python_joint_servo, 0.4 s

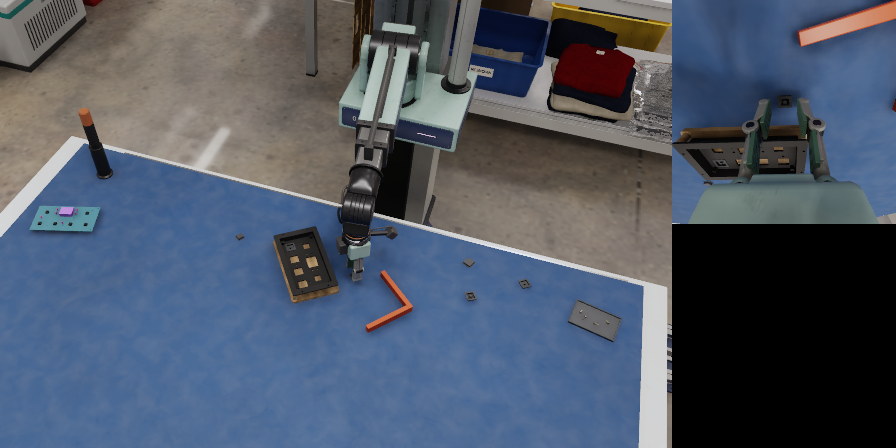R joints -7 82 39 39 0 -81 61, 581 64 33, 0 0 -100, 80 59 0, 33. Torso joints 605. Base. Camera 1594 343 1390, -63 -21 -75, -33 95 1
arm.servo_j([-0.124, 1.432, 0.039, 0.039, -0.006, -1.420, 1.059])
arm.gripper.move(0.033)
torso.move(0.605)
base.move(0.000, 0.000, 0.000)

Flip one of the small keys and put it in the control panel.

arm.servo_j([-0.119, 1.411, 0.044, 0.044, 0.005, -1.422, 1.041])
arm.gripper.move(0.042)
